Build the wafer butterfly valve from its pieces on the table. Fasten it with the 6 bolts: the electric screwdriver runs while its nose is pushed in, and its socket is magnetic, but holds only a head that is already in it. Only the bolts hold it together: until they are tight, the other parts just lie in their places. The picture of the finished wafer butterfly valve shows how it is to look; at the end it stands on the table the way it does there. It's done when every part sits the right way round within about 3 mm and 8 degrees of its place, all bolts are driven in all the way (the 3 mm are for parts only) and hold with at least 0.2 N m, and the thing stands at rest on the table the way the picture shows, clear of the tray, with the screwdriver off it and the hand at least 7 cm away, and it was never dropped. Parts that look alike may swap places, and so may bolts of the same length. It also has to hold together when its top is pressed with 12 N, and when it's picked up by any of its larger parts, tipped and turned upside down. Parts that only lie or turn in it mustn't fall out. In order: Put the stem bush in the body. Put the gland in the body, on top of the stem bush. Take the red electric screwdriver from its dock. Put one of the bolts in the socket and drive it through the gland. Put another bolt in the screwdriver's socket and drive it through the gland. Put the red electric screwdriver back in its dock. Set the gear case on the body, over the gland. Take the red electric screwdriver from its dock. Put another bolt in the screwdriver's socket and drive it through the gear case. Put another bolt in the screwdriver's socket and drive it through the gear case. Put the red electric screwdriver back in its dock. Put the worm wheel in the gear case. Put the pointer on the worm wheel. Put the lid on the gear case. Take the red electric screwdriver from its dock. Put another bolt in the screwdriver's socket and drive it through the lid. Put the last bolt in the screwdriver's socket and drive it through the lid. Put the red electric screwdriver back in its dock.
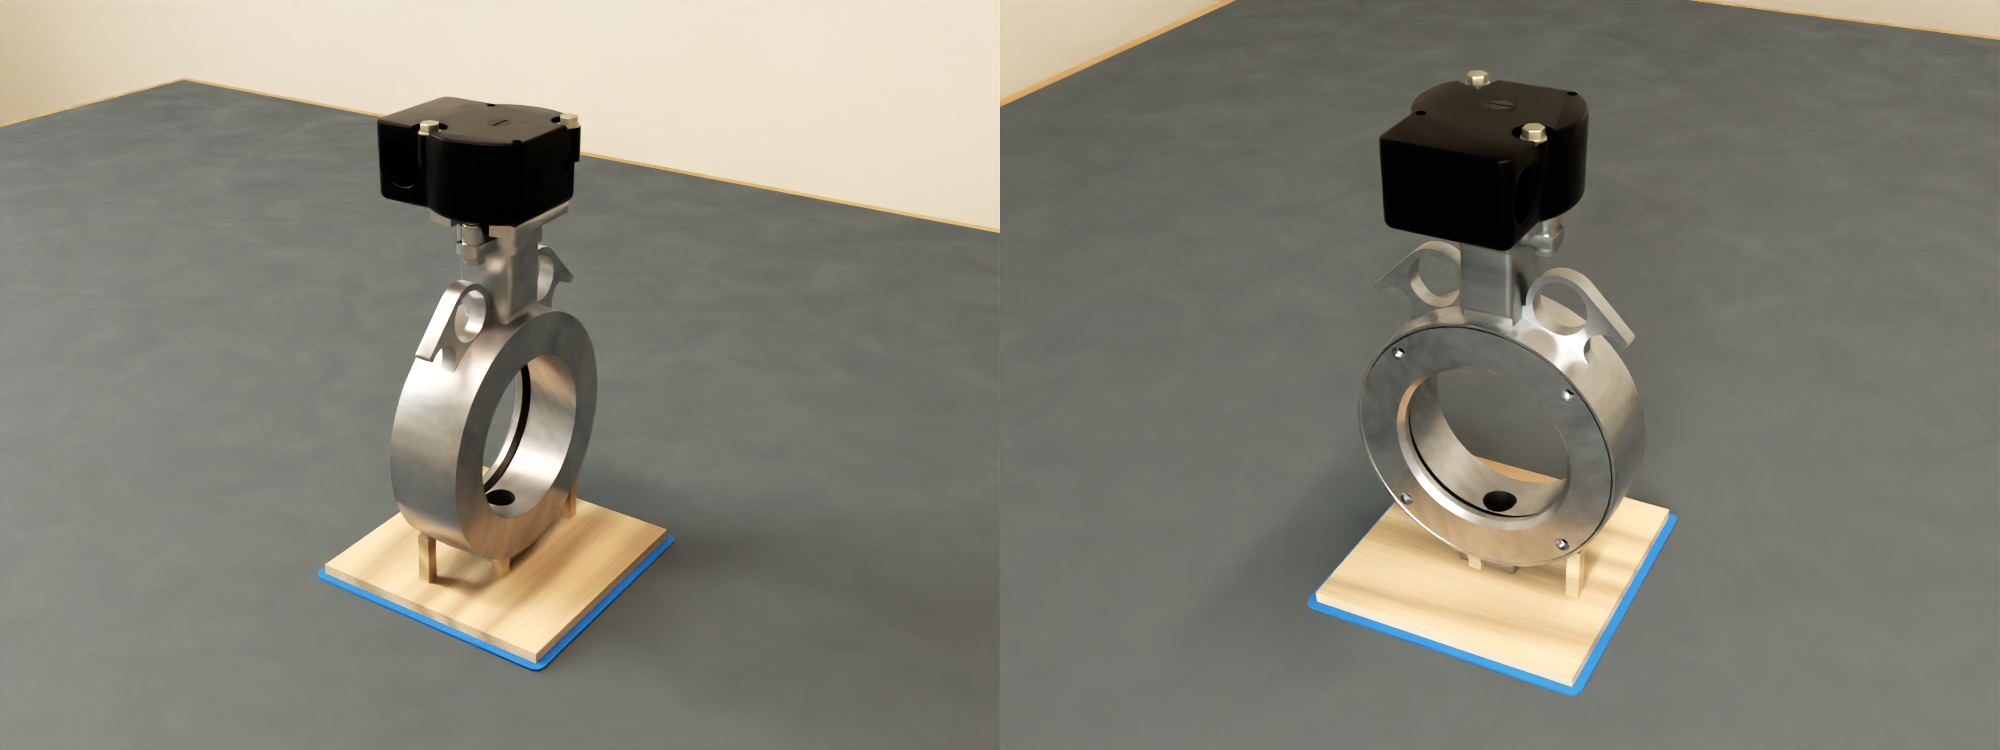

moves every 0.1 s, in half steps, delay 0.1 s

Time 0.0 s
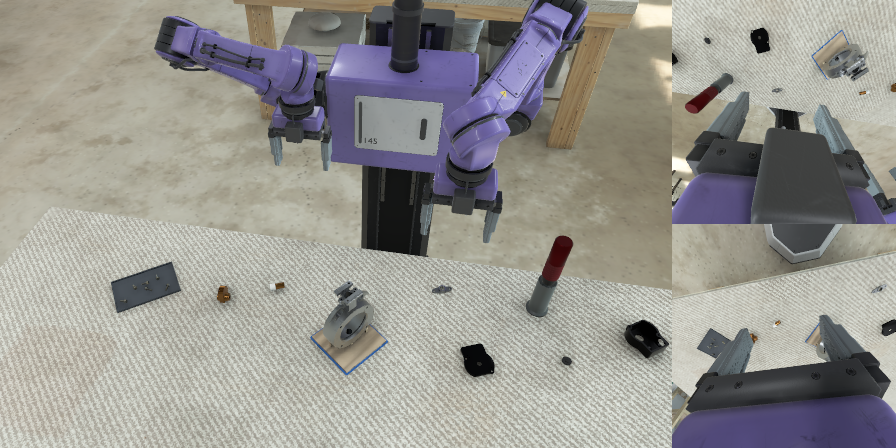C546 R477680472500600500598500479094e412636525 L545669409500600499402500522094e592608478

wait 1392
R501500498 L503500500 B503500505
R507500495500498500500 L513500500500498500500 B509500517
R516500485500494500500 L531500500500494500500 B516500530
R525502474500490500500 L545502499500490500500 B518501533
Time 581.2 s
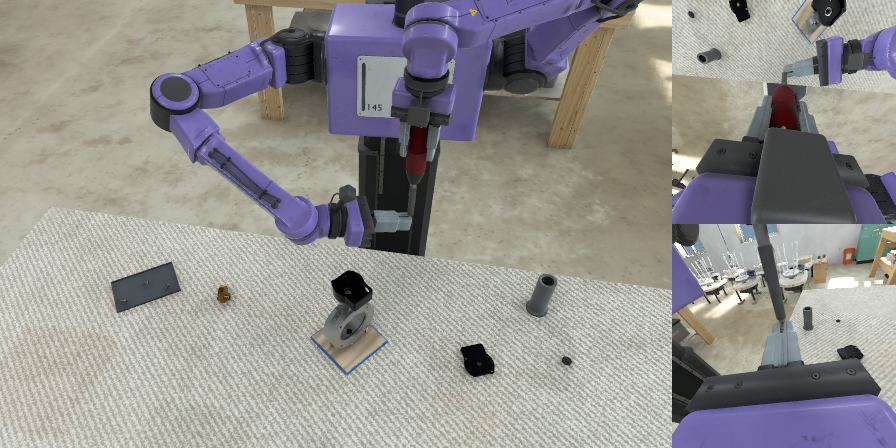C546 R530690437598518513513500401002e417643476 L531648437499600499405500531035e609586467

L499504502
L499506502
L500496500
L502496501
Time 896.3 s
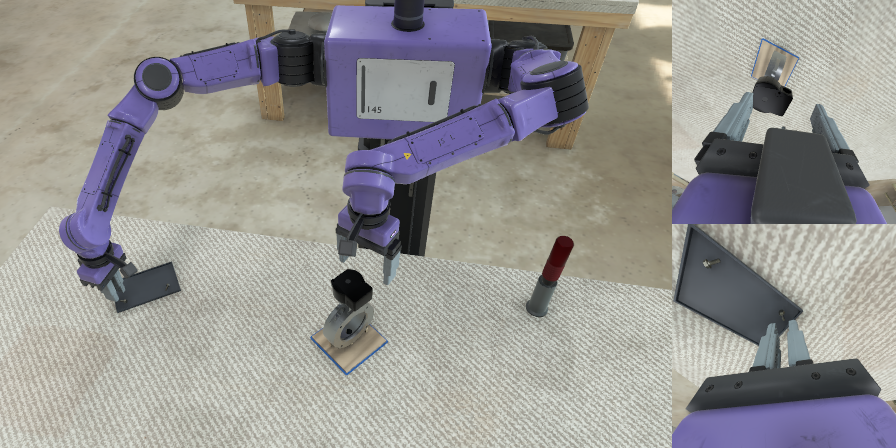C546 R366745438495600502469501405015e404647500 L512690408500600500588500452084e588619440

L618500522500388500500e597442528
L621498522500386500500
L621498522503386500472
L622498523503384500500
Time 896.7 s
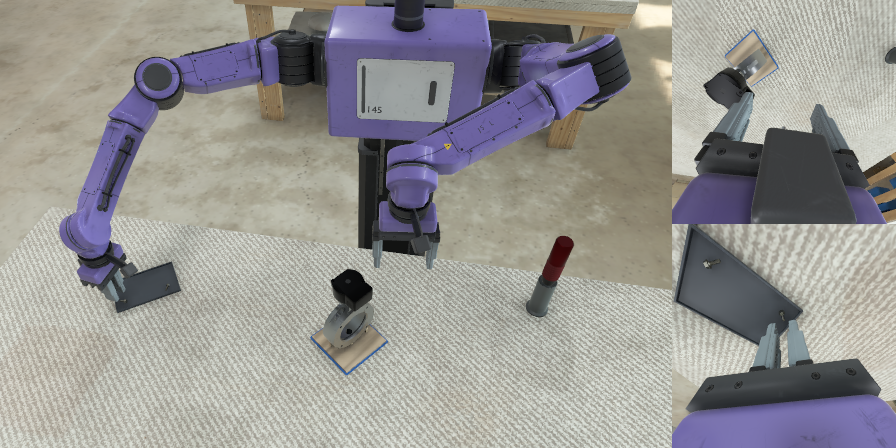C546 R366745439495600502469501405015e404647500 L529690411500600499600501507076e602610445

L622500523503386500500
L620500523503386500500e581454556
L620500523501388498500
L618500522501388498500
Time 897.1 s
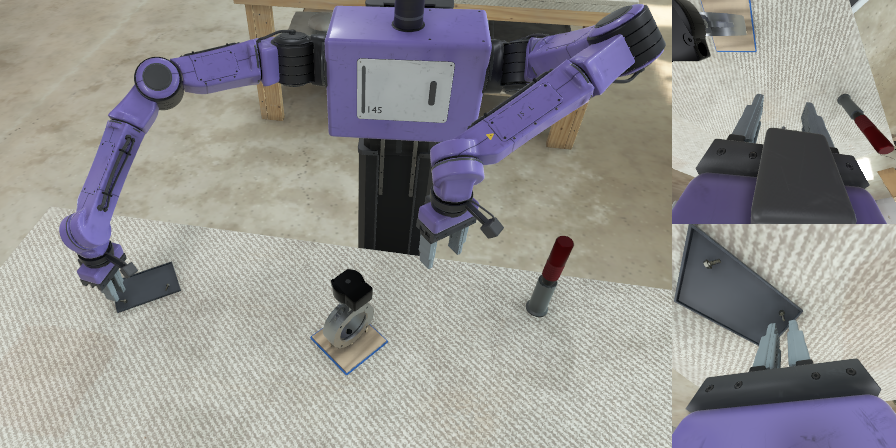C546 R366745439495600502469501405015e404647500 L545690414499600500583501555056e612604450

L617498521501388498500
L617500521500388500500e563466567
L617500521500388500500
L617500521500386500500
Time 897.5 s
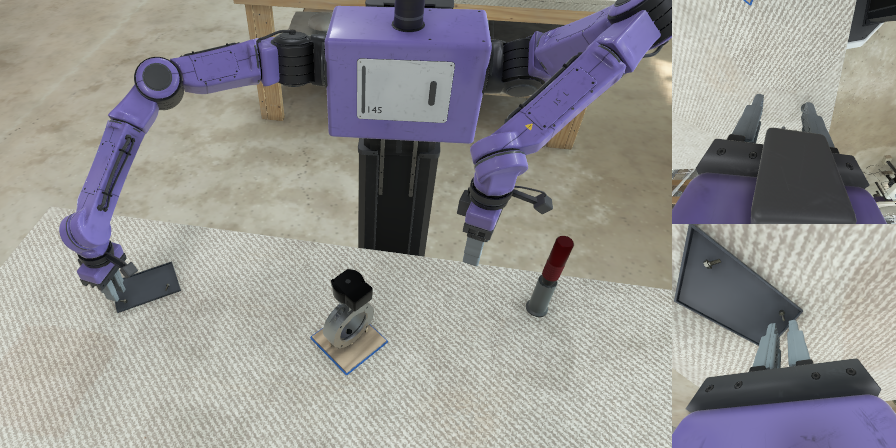C546 R366745439495600502469501405015e404647500 L562690418499600500540501591056e622599460

L617500521501386498500
L614500521501388498500e540474573
L608500521501392498500
L601498520501400498500
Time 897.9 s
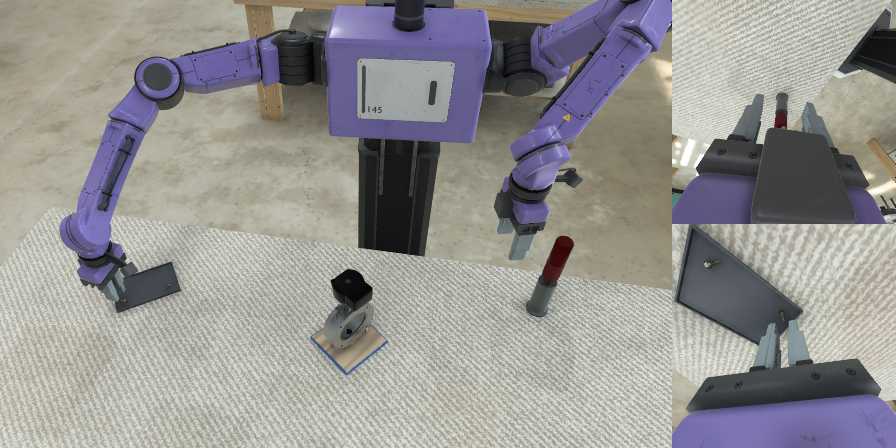C546 R366745438495600502469501405015e404647500 L579690421499600499484500599056e630594471

L594498517501406498500
L582496515501418498500e523490554
L572498514501430498500e572540538
L563498512501440498500e630608527
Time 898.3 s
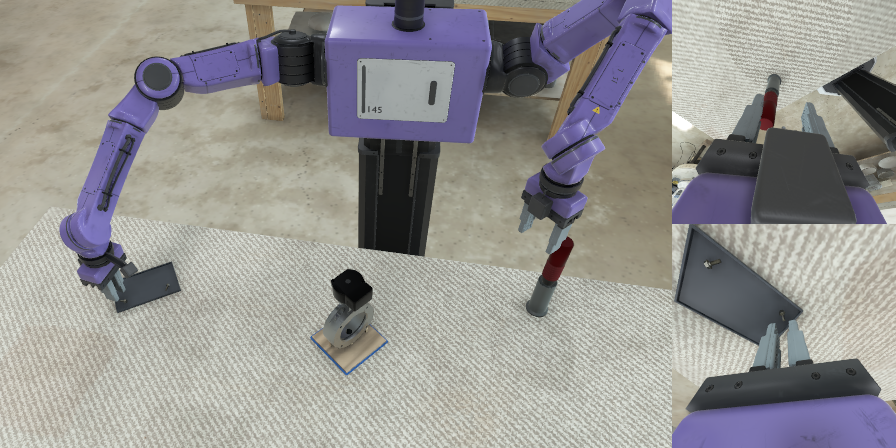C546 R366745439495600502469501405015e404647500 L593690424499600499438500578056e635592482

L559500511501446498500e658666519
L557502507500450500500e643686517
L554502504498452499500e611680518
L546500502498460499500e574648516
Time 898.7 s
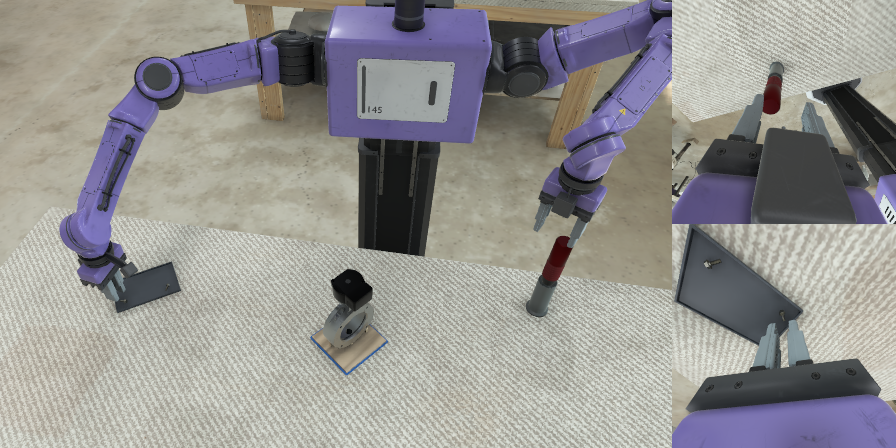C546 R366745438495600502469501405015e404647500 L600690426498600500421498562056e653609485

L533498502500468497500e545610512
L523498501500480497500
hold
hold
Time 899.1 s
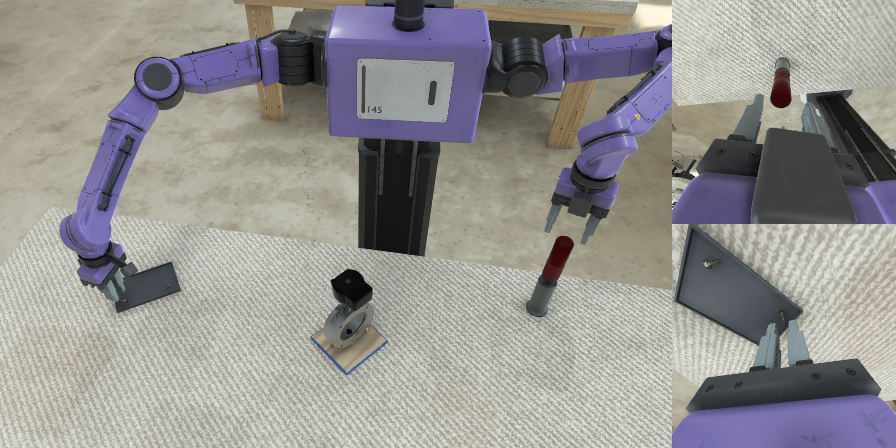C546 R366745439495600502469501405015e404647500 L605690426499600500412499548056e662629487

hold
hold
hold
hold
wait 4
